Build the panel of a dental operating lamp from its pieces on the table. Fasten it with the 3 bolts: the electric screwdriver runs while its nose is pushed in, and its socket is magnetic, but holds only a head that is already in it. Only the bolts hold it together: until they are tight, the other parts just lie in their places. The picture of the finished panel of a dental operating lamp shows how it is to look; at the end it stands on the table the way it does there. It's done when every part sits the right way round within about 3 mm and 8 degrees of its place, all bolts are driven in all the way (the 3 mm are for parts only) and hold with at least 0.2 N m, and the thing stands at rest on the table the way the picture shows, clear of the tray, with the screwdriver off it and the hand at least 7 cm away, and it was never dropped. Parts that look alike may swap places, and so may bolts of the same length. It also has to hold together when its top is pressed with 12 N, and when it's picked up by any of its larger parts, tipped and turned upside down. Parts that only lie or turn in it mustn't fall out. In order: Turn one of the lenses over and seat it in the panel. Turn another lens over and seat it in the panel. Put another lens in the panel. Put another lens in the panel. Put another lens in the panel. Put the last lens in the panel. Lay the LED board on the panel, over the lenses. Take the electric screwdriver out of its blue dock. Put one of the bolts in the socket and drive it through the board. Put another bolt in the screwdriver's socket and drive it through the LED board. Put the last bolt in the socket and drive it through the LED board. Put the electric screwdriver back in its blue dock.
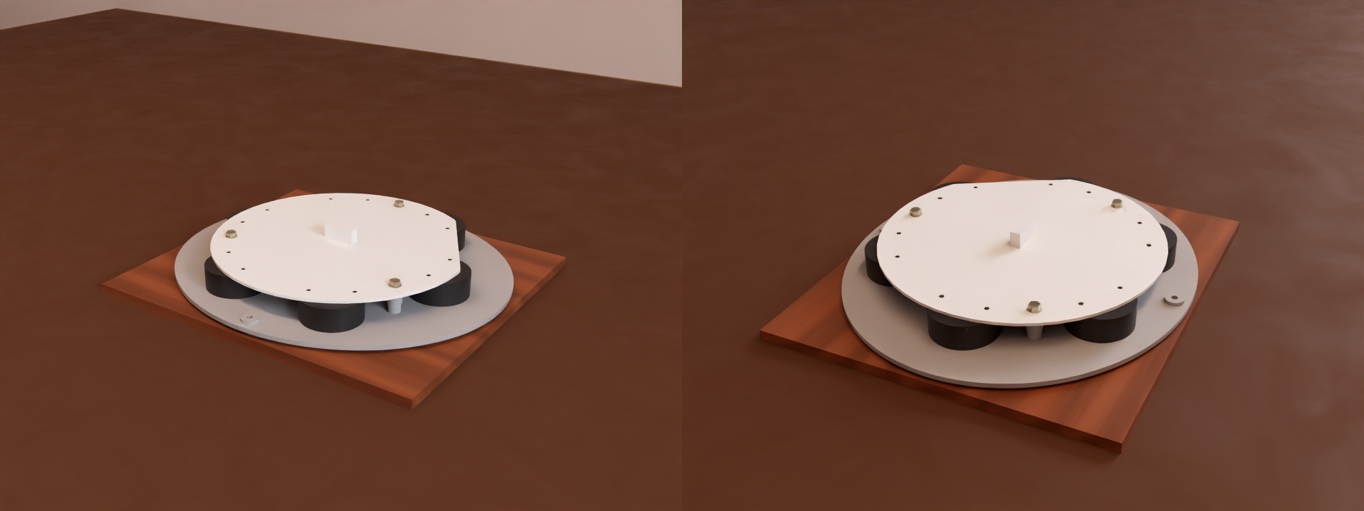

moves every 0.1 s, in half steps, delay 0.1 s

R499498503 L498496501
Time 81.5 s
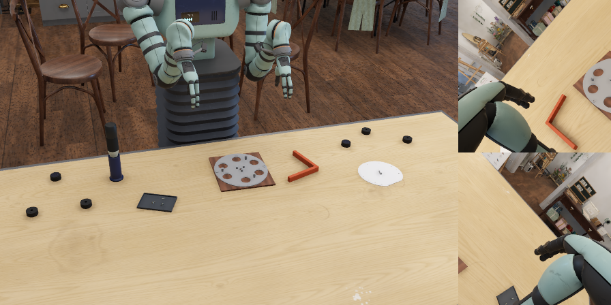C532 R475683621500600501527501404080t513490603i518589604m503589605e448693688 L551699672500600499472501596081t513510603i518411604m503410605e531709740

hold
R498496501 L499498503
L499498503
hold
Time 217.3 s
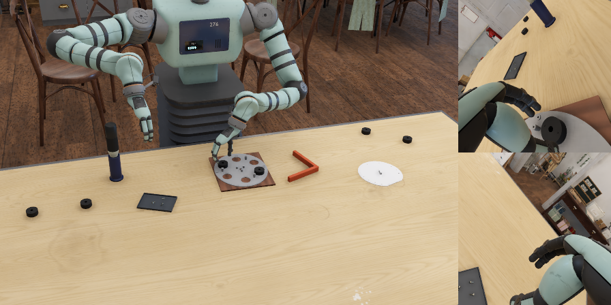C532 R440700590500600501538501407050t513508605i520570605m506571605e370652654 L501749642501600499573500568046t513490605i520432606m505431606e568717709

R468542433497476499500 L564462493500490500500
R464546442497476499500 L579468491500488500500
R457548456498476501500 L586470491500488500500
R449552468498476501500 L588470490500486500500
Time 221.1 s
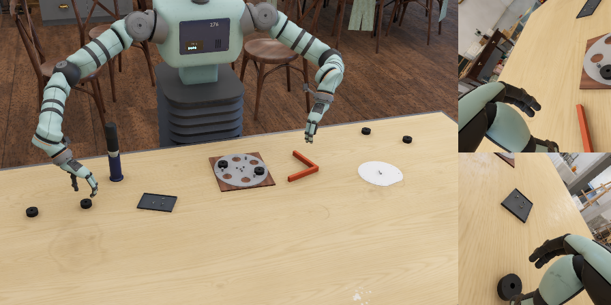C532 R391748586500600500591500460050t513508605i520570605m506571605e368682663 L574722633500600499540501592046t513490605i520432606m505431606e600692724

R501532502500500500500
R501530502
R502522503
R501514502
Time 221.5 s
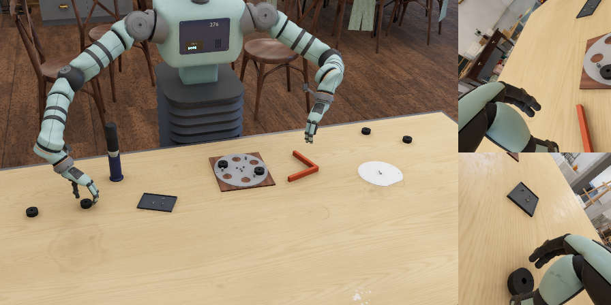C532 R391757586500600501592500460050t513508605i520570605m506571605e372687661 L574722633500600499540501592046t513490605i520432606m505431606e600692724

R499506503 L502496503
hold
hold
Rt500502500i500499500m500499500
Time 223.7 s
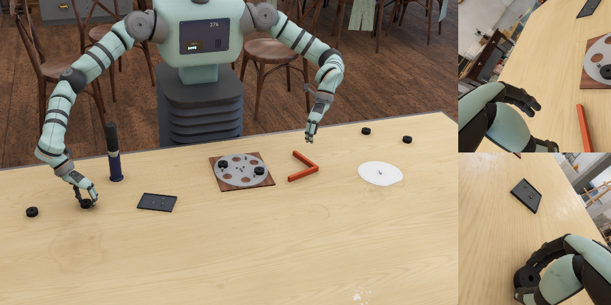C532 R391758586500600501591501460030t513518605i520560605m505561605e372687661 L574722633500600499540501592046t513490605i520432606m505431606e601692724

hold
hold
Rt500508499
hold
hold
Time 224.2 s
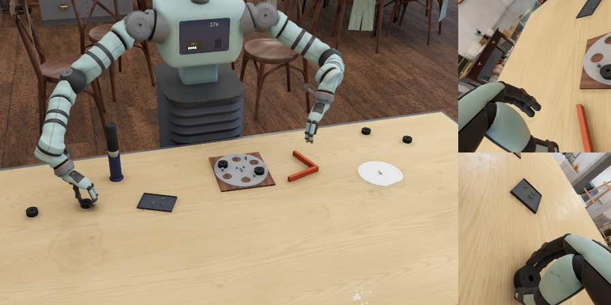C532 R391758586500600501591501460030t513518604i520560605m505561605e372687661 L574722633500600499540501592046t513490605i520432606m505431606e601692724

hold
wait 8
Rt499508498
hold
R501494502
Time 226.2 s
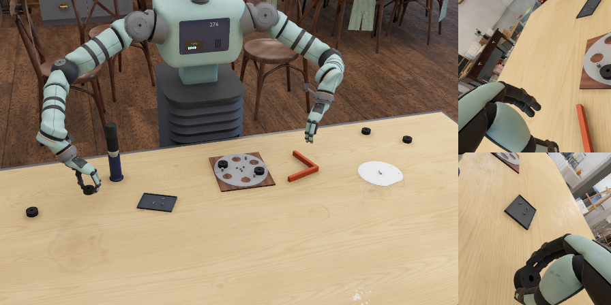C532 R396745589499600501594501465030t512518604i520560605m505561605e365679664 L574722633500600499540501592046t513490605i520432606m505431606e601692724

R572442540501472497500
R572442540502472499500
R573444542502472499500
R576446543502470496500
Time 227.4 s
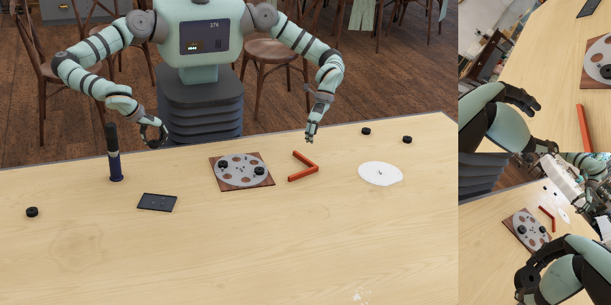C532 R447720617499600502596501528030t512518604i520560605m505561605e370672656 L574722633500600499540501592046t513490605i520432606m505431606e601692724

R585494546501472497500
R584496545501472497500
R583502547500472500500
R582512548500472500500
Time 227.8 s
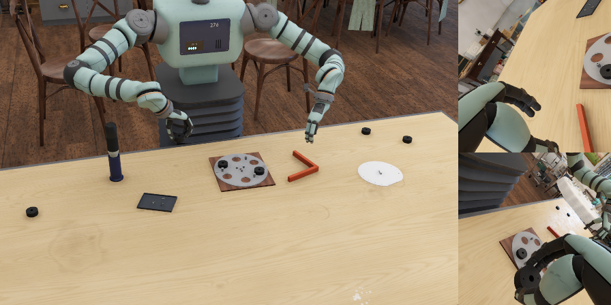C532 R466720627499600503587500549030t512518604i520560605m505561605e383676647 L575722633500600499540501592046t513490605i520432606m505431606e601692724

R578526546502472499500
R574538544502472499500
R574544544499472498500
R574548544499474498500
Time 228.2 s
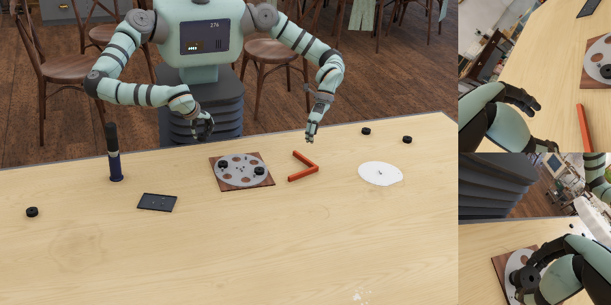C532 R484726638498600503574500567030t512518604i520560605m505561605e399683642 L575722633500600499540501592046t513490605i520432606m505431606e601692724

R570548541500474500500
R566548539500472500500
R566550539499472498500
R564550538499476498500
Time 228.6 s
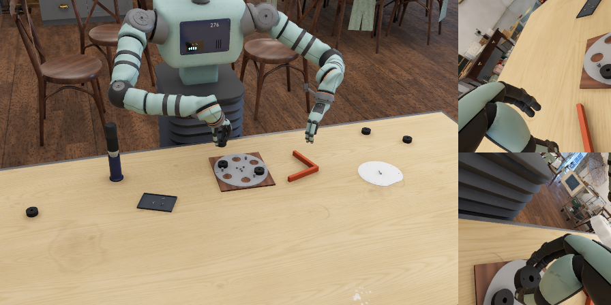C532 R500737647497600503558500581030t512518604i520560605m505561605e419690641 L575722633500600499540501592046t513490605i520432606m505431606e601692724

R548548532499482498500
R530544522499488498500
R515538512499494498500
R504532507499498498500
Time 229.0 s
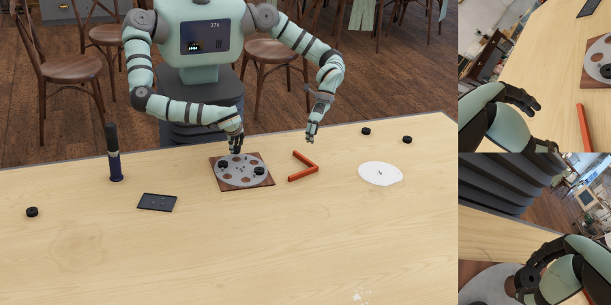C532 R512750654497600503545499589030t512518604i520560605m505561605e435697647 L575722633500600499540501592046t513490605i520432606m505431606e601692724

R499522503
R498512501
R497504502
hold
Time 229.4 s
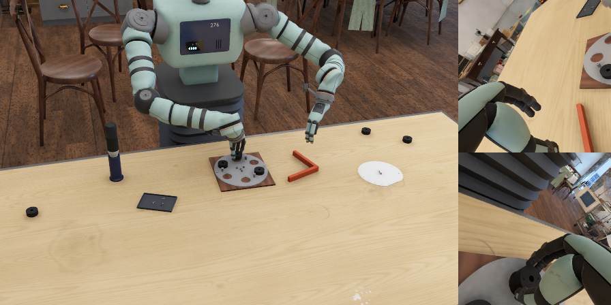C532 R512754654497600503545499589030t512518604i520560605m505561605e436699648 L575722633500600499540501592046t513490605i520432606m505431606e601692724

hold
hold
Ri500496499
hold
hold
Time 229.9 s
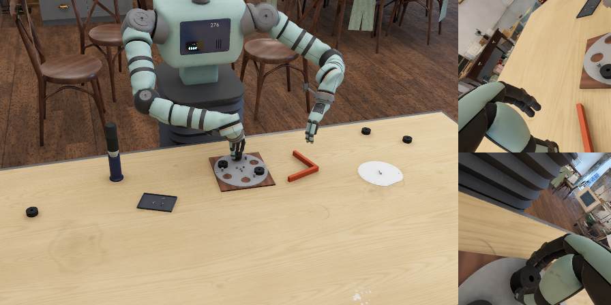C532 R512755654497600502545499589029t512518604i520560605m505561605e435699648 L575722633500600499540501592046t513490605i520432606m505431606e601692724

hold
Ri499497500
hold
Rt501508499
hold
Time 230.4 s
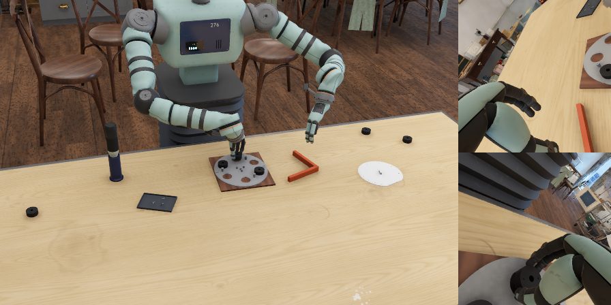C532 R512755654497600502545499589030t512518604i520560605m505561605e435699648 L575722633500600499540501592046t513490605i520432606m505431606e601692724

hold
hold
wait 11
R498498501
R498500501499502498500
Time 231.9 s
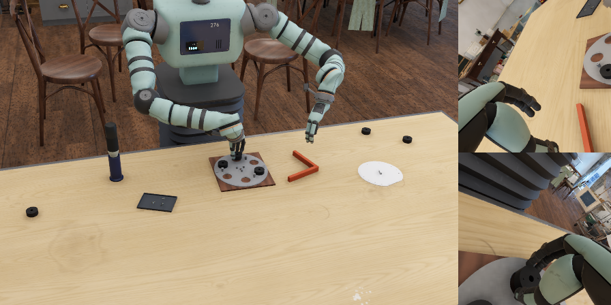C532 R512755654497600502545499589030t513518605i520560605m505561605e435699648 L575722633500600499540501592046t513490605i520432606m505431606e601692724

R496502500496502498500
R496504500496502498500
R496504500497504499500
R497502502
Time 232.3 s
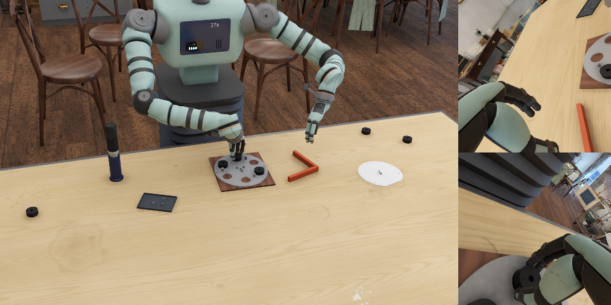C532 R512756654498600500546500589030t513518605i520560605m505561605e434700648 L575722633500600499540501592046t513490605i520432606m505431606e601692724

R497502502499500498500
R498502501
R498502501
hold
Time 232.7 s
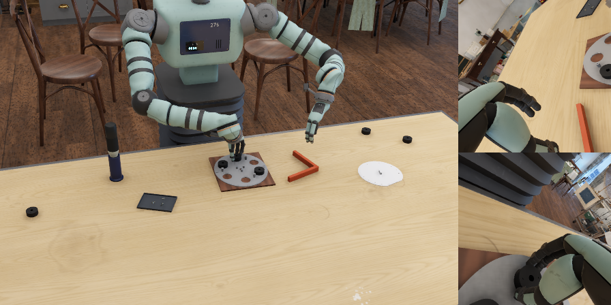C532 R512756654499600500547501588029t513518605i520560605m505561605e434700649 L575722633500600499540501592046t513490605i520432606m505431606e601692724

hold
Rt499508499
hold
Rt499508498
Rm501497500
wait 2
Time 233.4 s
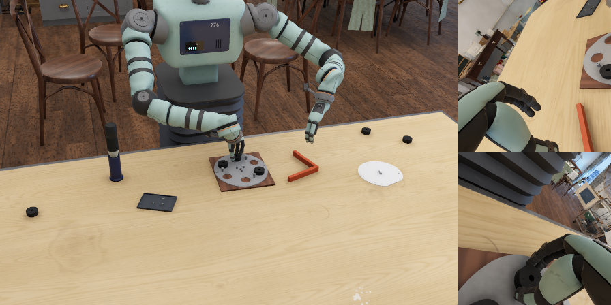C532 R512757654499600500547501588029t513518604i520560605m505561605e434700649 L575722633500600499540501592046t513490605i520432606m505431606e601692724

Rm500496499
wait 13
Rt500507499
hold
hold
hold
hold
Rt500506499i500497499m500497499
Rt500502500i500499500m500499500
Rt500499500i500501500m500501500
Rt500499500i500502500m500501500
Rt500498500i500502500m500502500
Rt500498500i500503500m500503500
Rt500494500i500507500m500506500
hold
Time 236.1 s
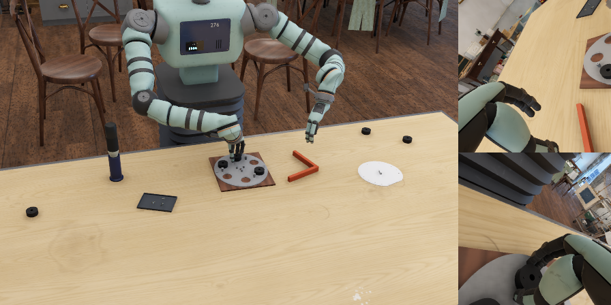C532 R512757654499600500547501588034t513516604i520562605m506564605e434700649 L575722633500600499540501592046t513490605i520432606m505431606e601692724

hold
hold
Rm499500500
hold
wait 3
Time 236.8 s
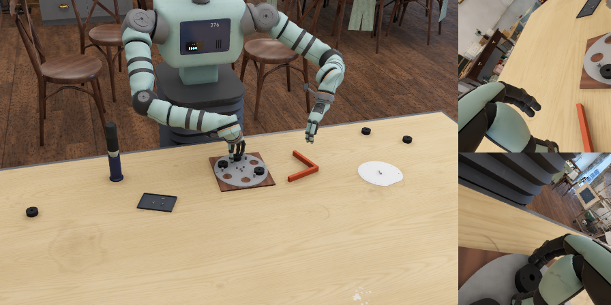C532 R512757654499600500547501588045t513510604i520568605m505569605e434700649 L575722633500600499540501592046t513490605i520432606m505431606e601692724

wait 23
R498494501
hold
R498494501
R498494501502500499500t500503500i500498500m500498500
Rt500508500i500492500m500492500
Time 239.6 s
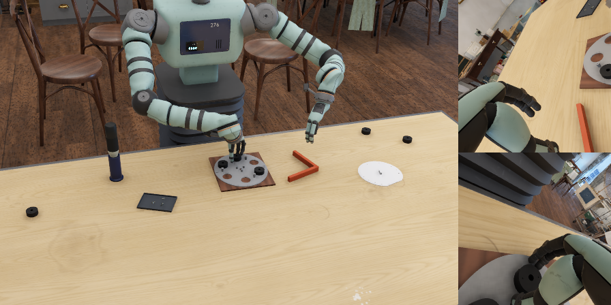C532 R512756654499600500547501588045t513510604i520568605m505569605e434700649 L575722633500600499540501592046t513490605i520432606m505431606e601692724

R498496501t500512500i500488500m500488500
Rt500511500i500488500m500488500
Ri500489500m500491500
Rt500503499i500499499m500499498
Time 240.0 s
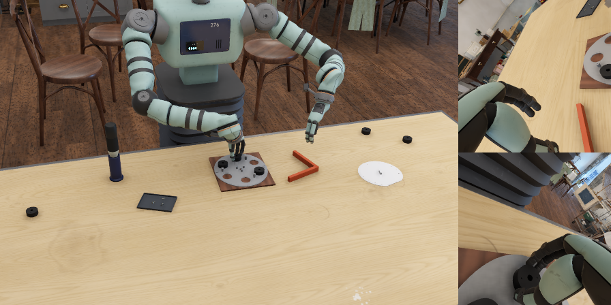C532 R512756654499600501547500588030t513517605i520560606m505561606e434700649 L575722633500600499540501592046t513490605i520432606m505431606e601692724

Rt501508498i499499499m500497498
hold
Rt501511498i499495499m500494499
Ri499494499
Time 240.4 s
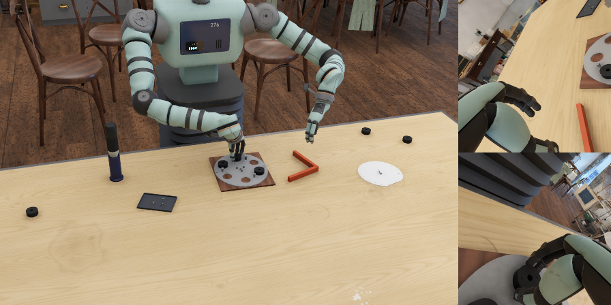C532 R512756654499600501547500588030t513518605i520560606m505561606e434700649 L575722633500600499540501592046t513490605i520432606m505431606e601692724

Rt500509498m500493498
hold
hold
hold
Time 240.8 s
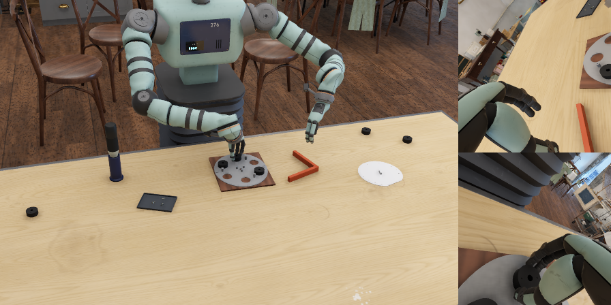C532 R512756654499600501547500588030t513517604i520559606m505560606e434700649 L575722633500600499540501592046t513490605i520432606m505431606e601692724

hold
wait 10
R497498502
hold
hold
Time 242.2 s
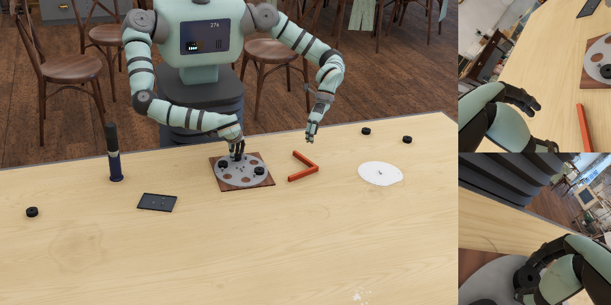C532 R512756654499600501547500588030t513517604i520559606m505560606e434700649 L575722633500600499540501592046t513490605i520432606m505431606e601692724

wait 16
Rt501510499
hold
hold
hold
R498500501
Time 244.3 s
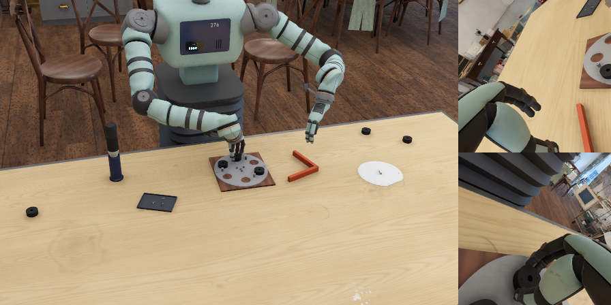C532 R512756654499600501547500588029t513517605i520559606m505560606e434700649 L575722633500600499540501592046t513490605i520432606m505431606e601692724

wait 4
Rt501506499i500497499m500497499
Rt500501500i500499500m500499500
Rt500499500i500501500m500501500
Rt500498500i500502500m500502500
Rt500498500i500502500m500502500
Rt500497500i500503500m500503500
Rt500494500i500508500m500507500
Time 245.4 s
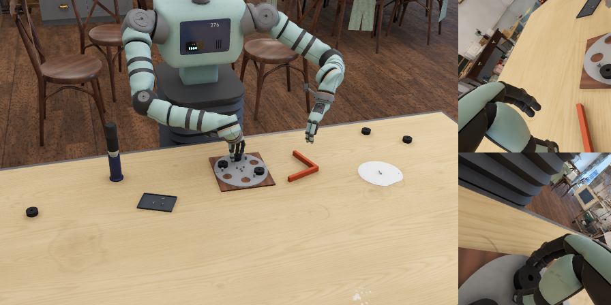C532 R512756654499600501547500588034t513515605i520561606m505563606e434700649 L575722633500600499540501592046t513490605i520432606m505431606e601692724

R497496502
hold
Rt500499500m500501500
hold
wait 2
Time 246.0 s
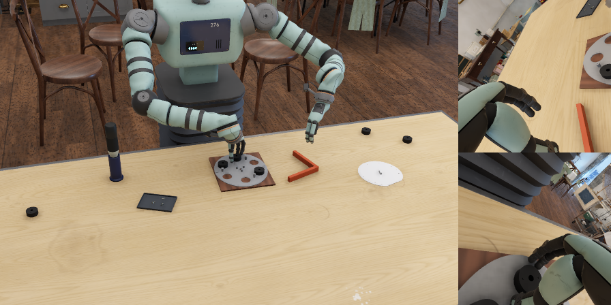C532 R512756654499600501547500588046t513510605i520569606m505569606e433700649 L575722633500600499540501592046t513490605i520432606m505431606e601692724

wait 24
R498496501
hold
R500496500499500498500
R500494500t500505500i500495500m500494500
Rt500511500i500489500m500489500
Rt500512500i500488500m500487500
Rt500512500i500487500m500487500
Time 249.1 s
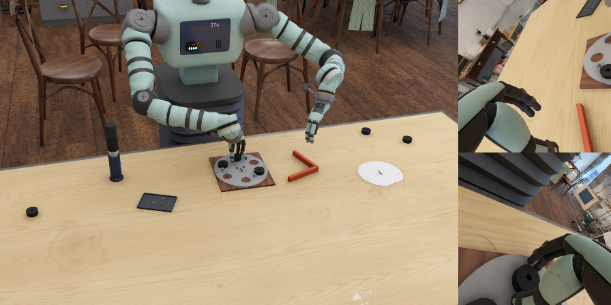C532 R512756654500600500547500588038t513514605i520565606m505564606e433700649 L575722633500600499540501592046t513490605i520432606m505431606e601692724

Rt500502499i499499499m500498499
Rt501506498i499498499m500497498
Rt501510497i499498498m500497497
hold
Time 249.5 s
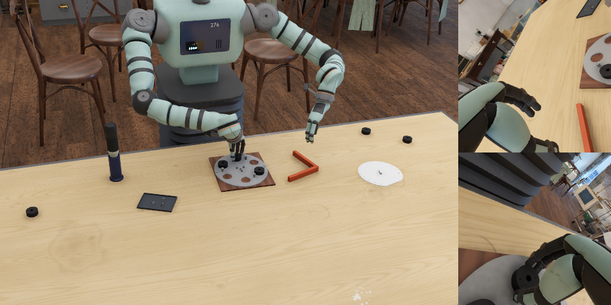C532 R512756654500600500547500588031t513517605i520560606m505560606e433700649 L575722633500600499540501592046t513490605i520432606m505431606e601692724

Rt500510498i499495499m500494498
hold
hold
hold
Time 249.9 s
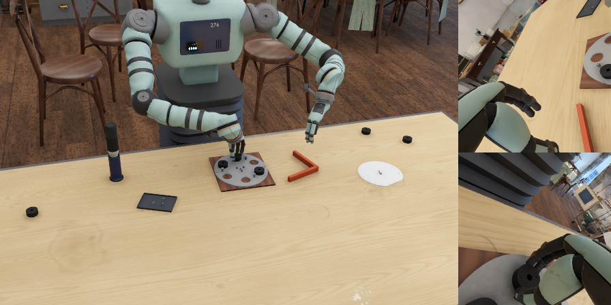C532 R512756654500600500547500588030t513518604i520560605m505560605e433700649 L575722633500600499540501592046t513490605i520432606m505431606e601692724

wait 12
R497498502
hold
R498498501
hold
hold
